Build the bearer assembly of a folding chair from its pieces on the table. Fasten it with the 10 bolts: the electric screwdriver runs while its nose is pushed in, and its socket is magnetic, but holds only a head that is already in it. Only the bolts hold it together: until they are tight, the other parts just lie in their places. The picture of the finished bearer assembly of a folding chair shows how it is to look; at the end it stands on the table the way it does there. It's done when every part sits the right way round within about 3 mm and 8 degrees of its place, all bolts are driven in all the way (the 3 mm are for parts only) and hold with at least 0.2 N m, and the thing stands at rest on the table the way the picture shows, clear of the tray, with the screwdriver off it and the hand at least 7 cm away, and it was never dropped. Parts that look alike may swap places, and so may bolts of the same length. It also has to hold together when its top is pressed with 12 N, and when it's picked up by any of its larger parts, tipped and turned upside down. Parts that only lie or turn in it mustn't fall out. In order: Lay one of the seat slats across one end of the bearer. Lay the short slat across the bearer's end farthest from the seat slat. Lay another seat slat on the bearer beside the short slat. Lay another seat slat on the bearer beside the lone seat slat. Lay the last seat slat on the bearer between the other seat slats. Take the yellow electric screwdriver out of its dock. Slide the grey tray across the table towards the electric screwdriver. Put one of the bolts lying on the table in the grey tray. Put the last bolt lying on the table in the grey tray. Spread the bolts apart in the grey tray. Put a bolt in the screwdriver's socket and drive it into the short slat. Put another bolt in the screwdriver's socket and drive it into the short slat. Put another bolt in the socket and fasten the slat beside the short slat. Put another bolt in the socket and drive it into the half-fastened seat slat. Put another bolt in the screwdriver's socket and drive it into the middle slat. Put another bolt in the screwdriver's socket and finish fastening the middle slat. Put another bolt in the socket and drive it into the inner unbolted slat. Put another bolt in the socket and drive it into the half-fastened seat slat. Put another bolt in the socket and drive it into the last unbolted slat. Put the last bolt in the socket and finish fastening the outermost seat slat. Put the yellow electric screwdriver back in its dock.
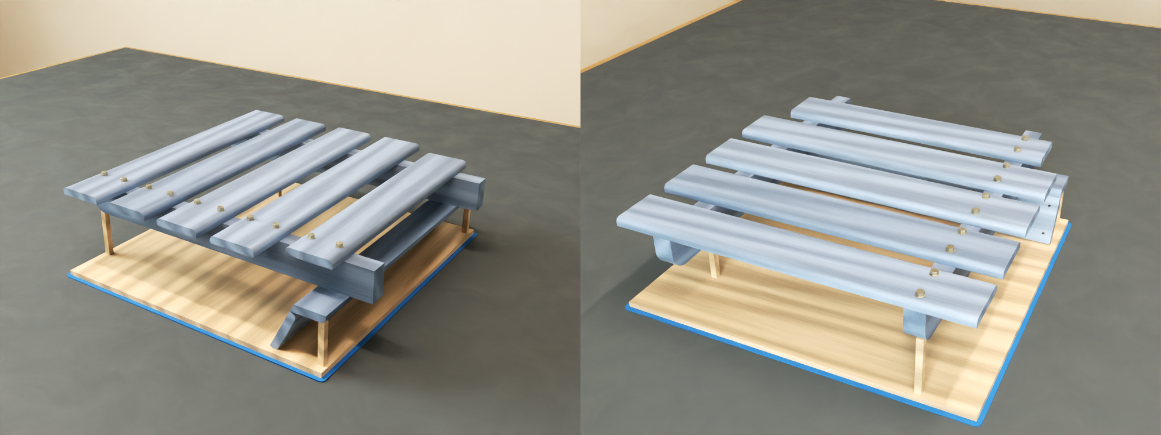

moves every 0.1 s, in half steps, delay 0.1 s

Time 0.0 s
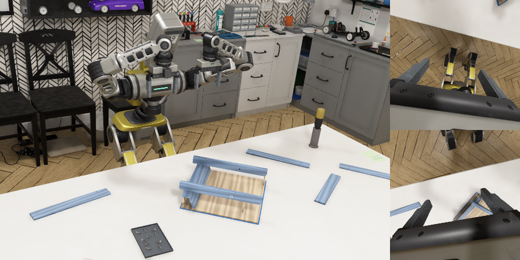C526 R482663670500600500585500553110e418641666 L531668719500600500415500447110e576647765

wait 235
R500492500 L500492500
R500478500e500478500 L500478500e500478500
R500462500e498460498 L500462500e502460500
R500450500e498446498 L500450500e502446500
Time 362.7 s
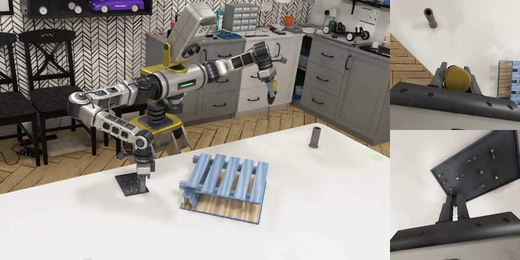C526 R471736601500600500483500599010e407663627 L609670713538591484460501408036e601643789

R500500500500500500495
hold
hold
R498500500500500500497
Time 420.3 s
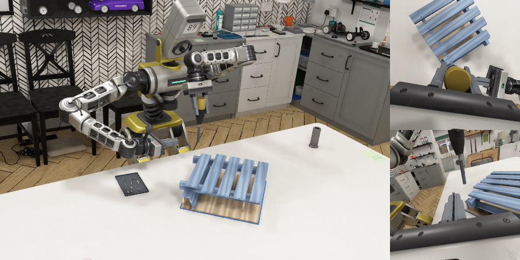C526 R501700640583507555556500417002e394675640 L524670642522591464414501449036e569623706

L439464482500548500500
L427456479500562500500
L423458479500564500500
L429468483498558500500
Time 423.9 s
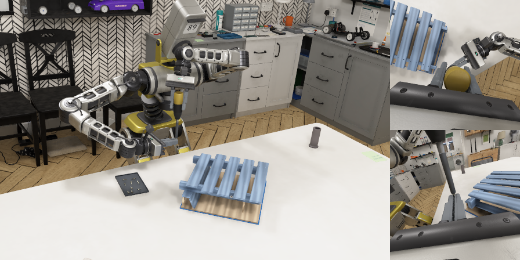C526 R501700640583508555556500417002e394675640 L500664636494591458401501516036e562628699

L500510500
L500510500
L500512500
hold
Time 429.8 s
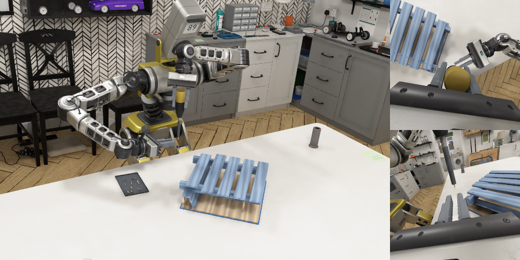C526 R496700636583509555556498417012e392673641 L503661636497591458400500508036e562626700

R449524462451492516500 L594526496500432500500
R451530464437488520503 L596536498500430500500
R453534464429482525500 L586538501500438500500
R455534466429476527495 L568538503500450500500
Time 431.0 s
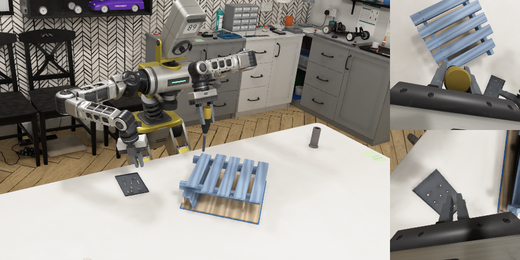C526 R466718613521597514598478501010e391667642 L531677636525591466419500441036e570628703

R469530475475470531500
R479530485483480521500
R490526494492490510500
R496520498
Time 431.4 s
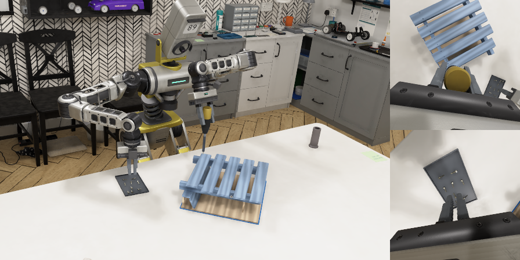C526 R460724609501600500597499522010e394670639 L531677636525591466419500441036e570629703

R500514500
R500508500
hold
hold
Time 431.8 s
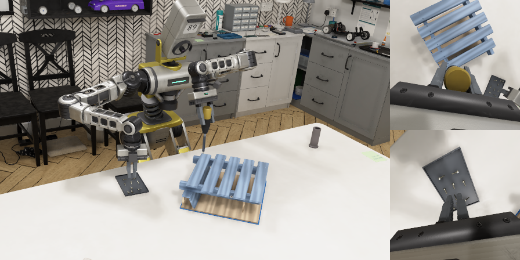C526 R460727609500600500597500523010e394670639 L531677636525591466419500441036e570629703

hold
L500498500
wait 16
L498500502
L496508504
L496514504
L498516502
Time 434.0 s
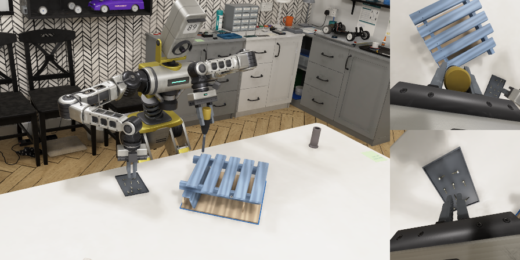C526 R460727609500600500597500523010e394670639 L530678636525591466419500441036e570629703

L500514502
L500512502
L500514500502500500500
L500514500
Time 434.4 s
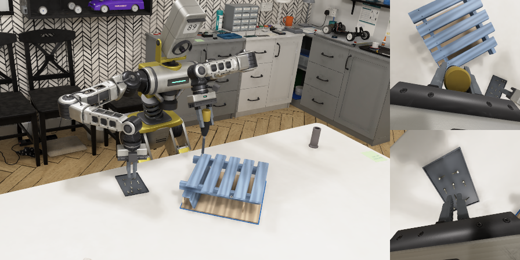C526 R460727609500600500597500523010e394670639 L530680636525590465419500441036e571630703

hold
L498512500
L498514502
L500516502
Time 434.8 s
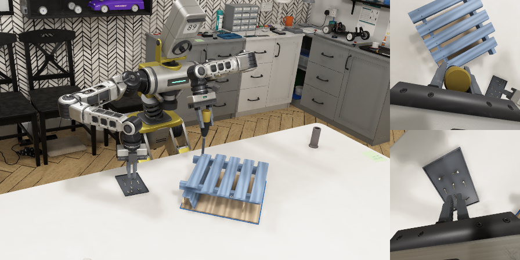C526 R460727609500600500597500523010e394670639 L530680636525590465419500441036e570630703

hold
hold
hold
hold
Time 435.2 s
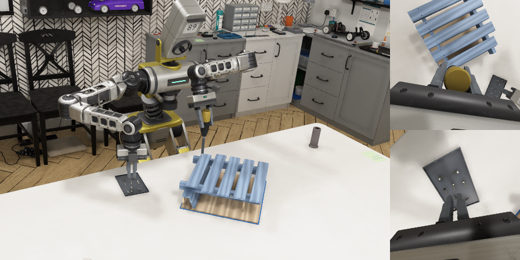C526 R460727609500600500597500523010e394670639 L530681636525591466419500441036e571630703

hold
hold
hold
hold
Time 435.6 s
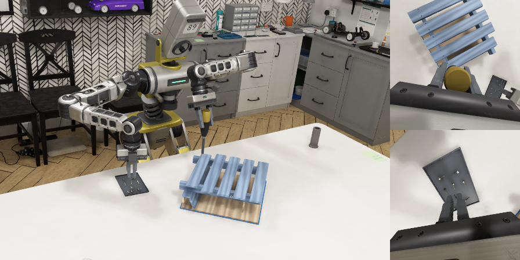C526 R460727609500600500597500523010e394670639 L530680636525590465419500441036e571630703

hold
Le502522492
hold
L500514498
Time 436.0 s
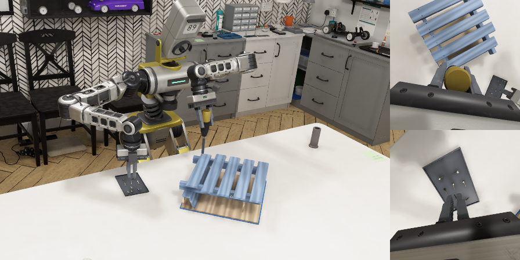C526 R460727609500600500597500523010e394671639 L530681636525590466419500441036e571631703

L500512500
hold
L502512502
L502512504
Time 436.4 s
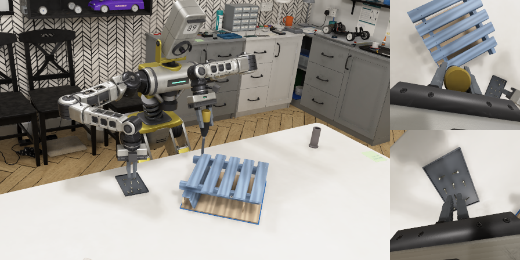C526 R460727609500600500597500523010e394671639 L530681636525590465419500441036e571632702

hold
hold
L498512502
L498512502
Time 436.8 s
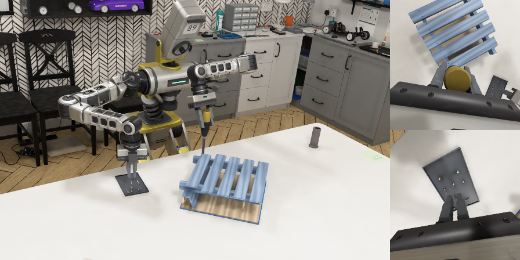C526 R460727609500600500597500523010e394671639 L530681636525590465419500441036e571632702

L498512500
hold
L498504500
L500508498
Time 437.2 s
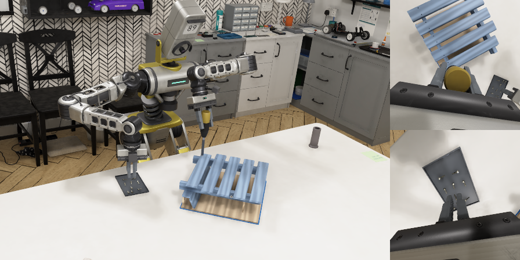C526 R460727609500600500597500523010e394671639 L530682636525591466419500441036e571633702

hold
L502508498
hold
L502510500
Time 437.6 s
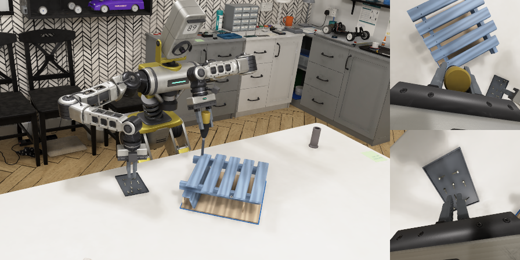C526 R460727609500600500597500523010e394671639 L530682636525591467419501441036e571633702

hold
hold
hold
hold
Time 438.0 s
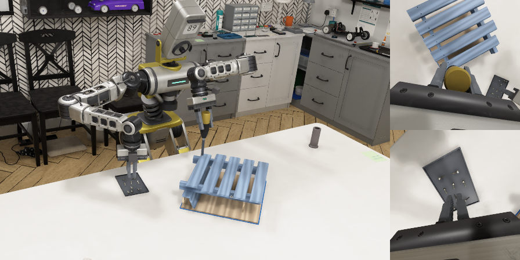C526 R460727609500600500597500523010e394671639 L530682636525591466419500441036e571633702

hold
Le504516496
Re500492500 L502510500
hold
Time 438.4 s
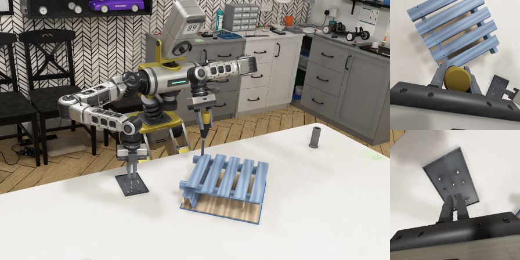C526 R460727609500600500597500523010e394671639 L530683636525591466419500441036e571634702

hold
hold
L500510498
hold
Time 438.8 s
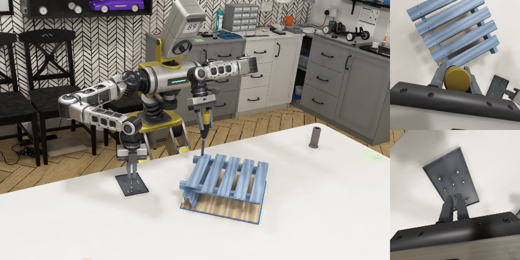C526 R460727609500600500597500523010e394670639 L530683636525591466419500441036e572634701

hold
L502508500
hold
hold
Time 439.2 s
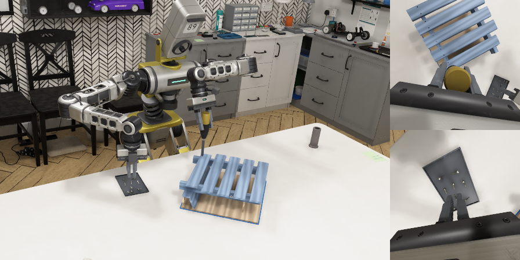C526 R460727609500600500597500523010e394670639 L530683636525591466419500441036e572634701

hold
L502510498
hold
hold
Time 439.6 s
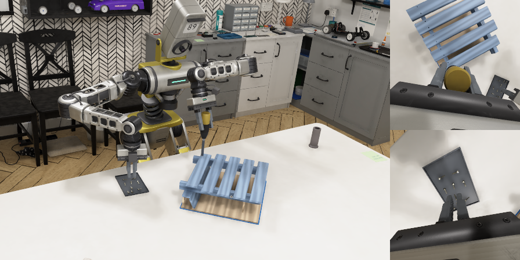C526 R460727609500600500597500523010e394670639 L530683636525591466419500441036e572634701

L500508500
hold
hold
hold
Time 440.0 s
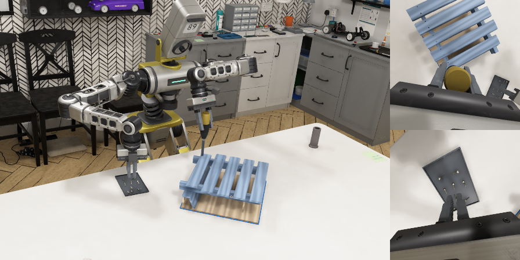C526 R460727609500600500597500523010e394670639 L530683636525591466419500441036e572634701

hold
hold
hold
L502510500
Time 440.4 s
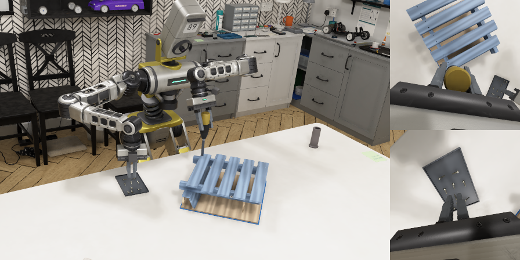C526 R460727609500600500597500523010e394670639 L530683636525591466419500441036e572634701

hold
hold
hold
hold
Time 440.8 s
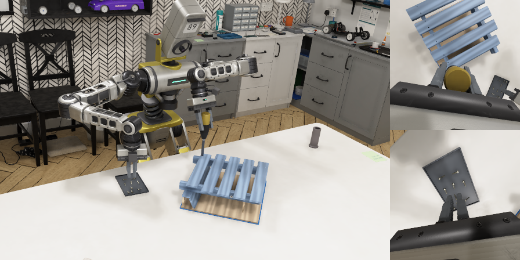C526 R460727609500600500597500523010e394670639 L530684636525591466419500441036e572634701

hold
hold
hold
hold
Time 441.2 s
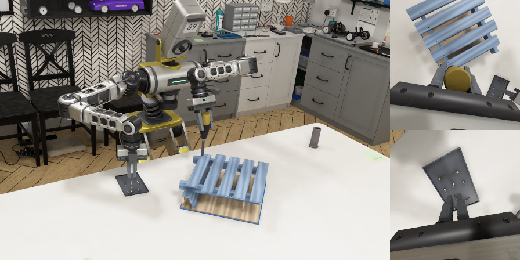C526 R460727609500600500597500523010e394670639 L530684636525591466419500441036e572634701

hold
hold
L500508498
hold
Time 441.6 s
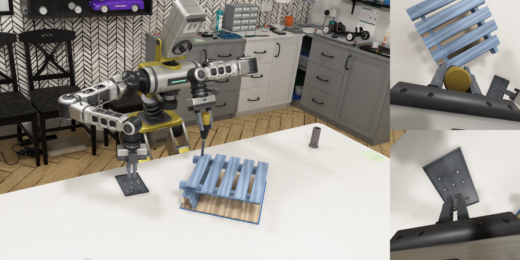C526 R460727609500600500597500523010e394670639 L530684636525591466419500441036e572634701

hold
L502508500
hold
hold
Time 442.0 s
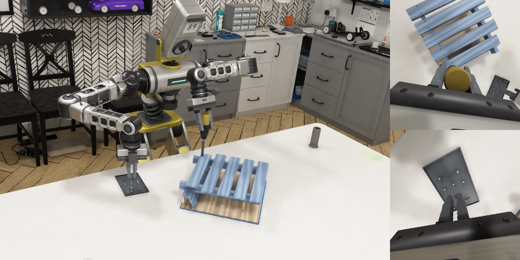C526 R460727609500600500597500523010e394670639 L530684636525591466419500441036e572634701

hold
hold
L500510500
hold
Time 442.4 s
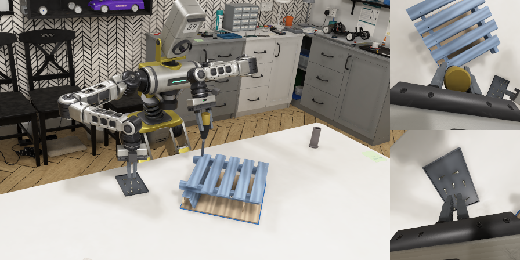C526 R460727609500600500597500523010e394670639 L530684636525591466419500441036e572634701

L500508498
hold
L502510498
hold
hold
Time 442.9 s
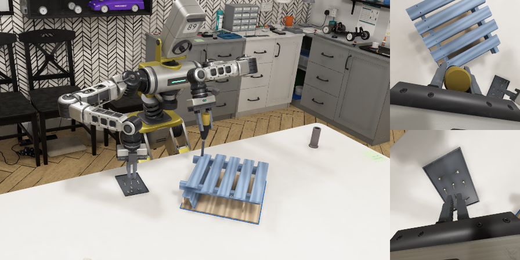C526 R460727609500600500597500523010e394670639 L530684636525591466419501441036e572635701

hold
hold
hold
hold
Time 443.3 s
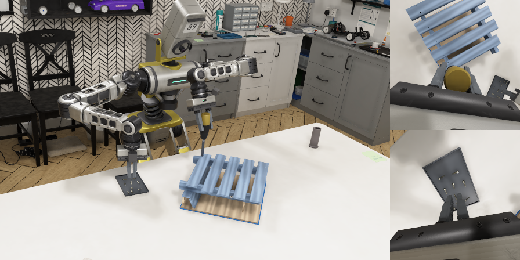C526 R460727609500600500597500523010e394670639 L530684636525591466419500441036e572635701

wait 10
R500508502
R500522504
R498534506
R496538508
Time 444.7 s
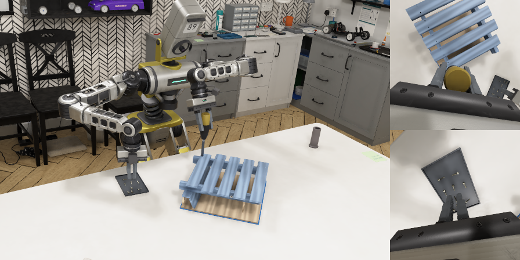C526 R460730609500600500597500523010e394670639 L530684636525591466419500441036e572635701

R498534506
R500526504
R500518502
R500514500
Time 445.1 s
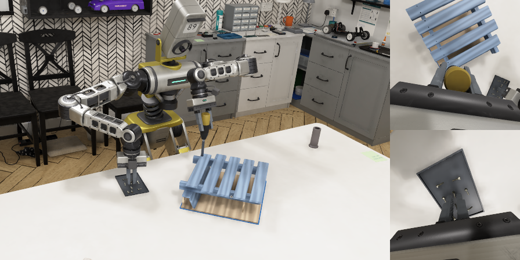C526 R459736611500600500597500523010e394671640 L530684636525591466419500441036e572635701

R500510498
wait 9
R500502500
hold
hold
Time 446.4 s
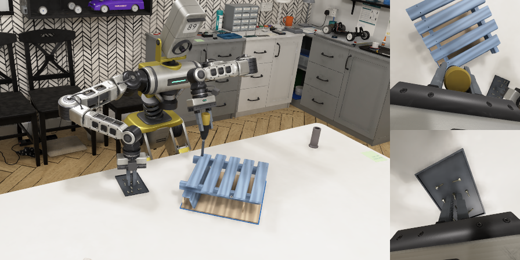C526 R459737611500600500597500523010e394672640 L530684636525591466419500441036e572635701

hold
hold
hold
hold
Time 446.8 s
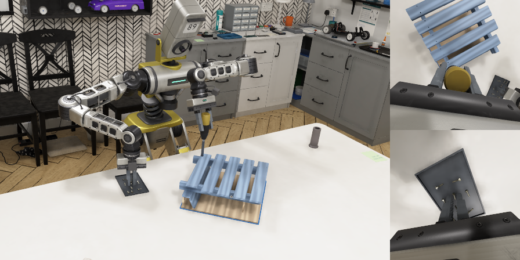C526 R459737611500600500597500523010e394672640 L530684636525591466419500441036e572635701

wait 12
R500502498500500500491 L500508500
L500506500
R502502500 L502504500
L502502498
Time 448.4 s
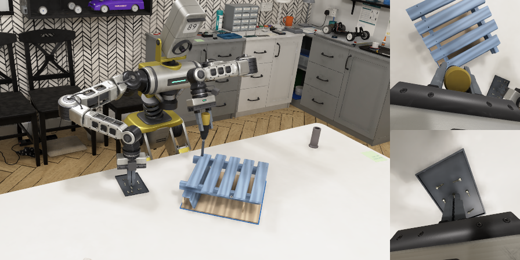C526 R459737611500600500597500523002e394672640 L530684636525591466419500441036e572634701

R502498500 L502502498
R502482500 L500500500
R502464500502504498500 L500496500
R506450506506514490500 L500494500
